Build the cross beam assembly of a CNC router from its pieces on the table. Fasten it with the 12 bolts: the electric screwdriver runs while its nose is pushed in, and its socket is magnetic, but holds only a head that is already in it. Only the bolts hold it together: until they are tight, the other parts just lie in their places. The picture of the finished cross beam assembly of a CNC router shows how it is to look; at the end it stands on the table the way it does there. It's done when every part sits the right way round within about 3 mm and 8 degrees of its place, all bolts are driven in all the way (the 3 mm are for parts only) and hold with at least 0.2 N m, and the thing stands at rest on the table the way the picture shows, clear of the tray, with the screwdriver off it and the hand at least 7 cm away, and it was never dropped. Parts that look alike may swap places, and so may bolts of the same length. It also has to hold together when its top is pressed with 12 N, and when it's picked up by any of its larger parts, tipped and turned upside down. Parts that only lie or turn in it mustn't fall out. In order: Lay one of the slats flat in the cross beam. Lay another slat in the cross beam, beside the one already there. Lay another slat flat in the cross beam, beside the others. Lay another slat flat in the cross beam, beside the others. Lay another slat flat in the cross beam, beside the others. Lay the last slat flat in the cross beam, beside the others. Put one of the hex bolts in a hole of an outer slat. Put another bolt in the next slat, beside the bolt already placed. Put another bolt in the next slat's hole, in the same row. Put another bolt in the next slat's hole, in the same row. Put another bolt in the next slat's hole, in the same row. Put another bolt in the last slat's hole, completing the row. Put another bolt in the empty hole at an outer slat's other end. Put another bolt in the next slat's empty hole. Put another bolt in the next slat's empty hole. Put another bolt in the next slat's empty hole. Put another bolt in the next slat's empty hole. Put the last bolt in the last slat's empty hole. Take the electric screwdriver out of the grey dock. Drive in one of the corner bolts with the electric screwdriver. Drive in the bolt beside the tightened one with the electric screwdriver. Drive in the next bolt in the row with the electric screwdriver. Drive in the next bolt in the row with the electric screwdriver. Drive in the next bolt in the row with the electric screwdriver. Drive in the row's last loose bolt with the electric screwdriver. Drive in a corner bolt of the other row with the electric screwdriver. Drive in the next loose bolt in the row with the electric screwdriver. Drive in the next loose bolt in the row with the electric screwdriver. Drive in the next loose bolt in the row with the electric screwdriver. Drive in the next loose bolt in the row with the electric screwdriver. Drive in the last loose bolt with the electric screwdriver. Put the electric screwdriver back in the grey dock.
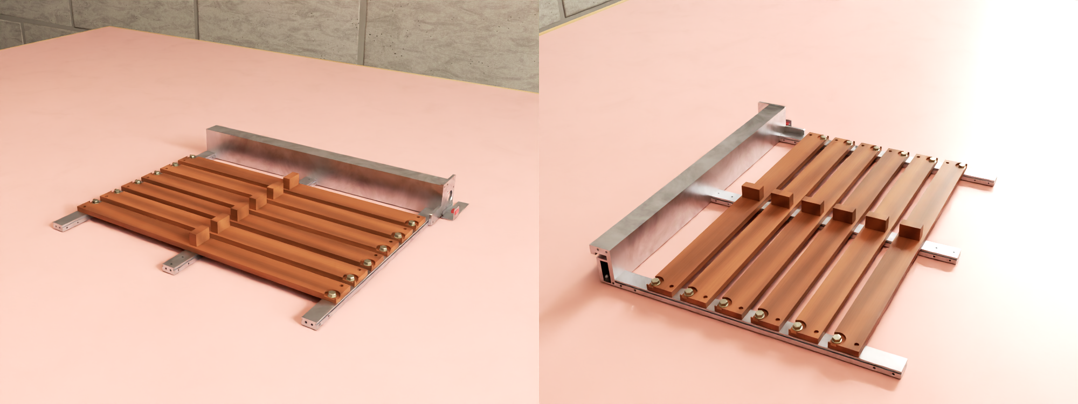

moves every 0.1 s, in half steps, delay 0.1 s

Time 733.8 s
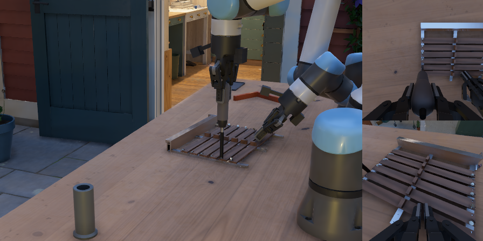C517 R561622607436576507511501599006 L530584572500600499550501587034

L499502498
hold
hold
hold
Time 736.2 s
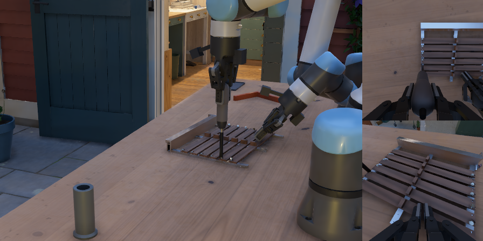C517 R561622607436576507511501599006 L530585572500600499550501587034

hold
hold
hold
hold
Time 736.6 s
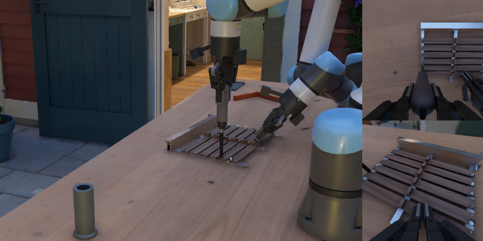C517 R561622607436576507511501599006 L530585572500600499550501587034

hold
hold
hold
hold
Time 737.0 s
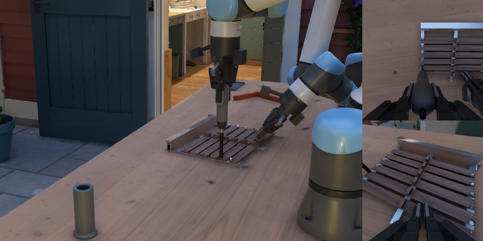C517 R561622607436576507511501599006 L530585572500600499550501587034

L500508500
hold
hold
hold
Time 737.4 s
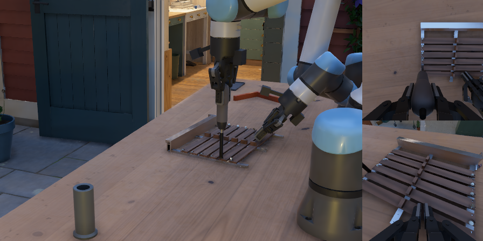C517 R561622607436576507511501599006 L530585572500600499550501587034

L500508500
hold
hold
hold
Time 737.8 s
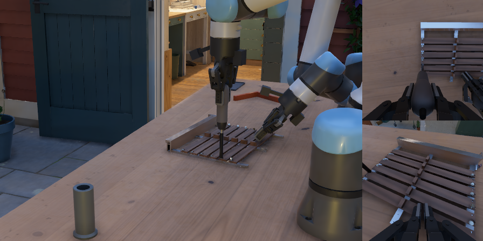C517 R561622607436576507511501599006 L530585572500600499550501587034

L502508499
hold
hold
L500508500
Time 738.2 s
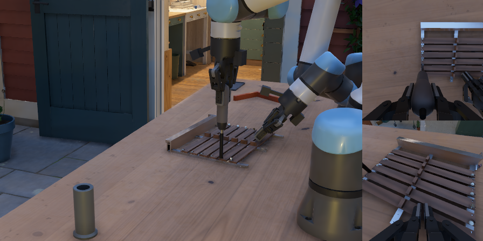C517 R561622607436576507511501599006 L530585572500600499550501587034

hold
hold
hold
L500508500
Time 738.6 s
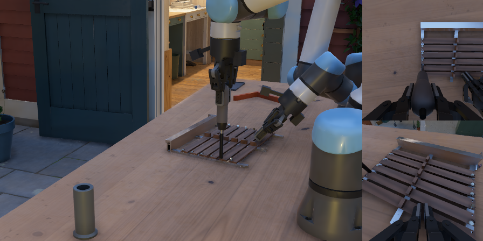C517 R561622607436576507511501599006 L530585572500600499550501587034

hold
hold
hold
L502508499
